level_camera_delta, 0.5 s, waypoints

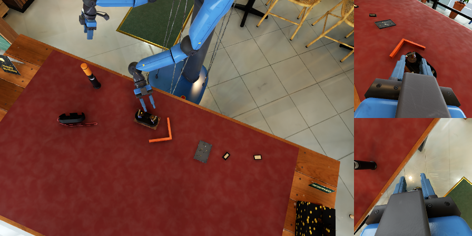R -443 977 812, -33 93 -17, -45 0 89, 40. L -79 1050 395, 35 42 -83, -92 0 -39, 40. Base. Camera 1154, 7 95 31, 100 -7 0

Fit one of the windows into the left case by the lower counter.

R500500500 L535491487522495487500 B500500500
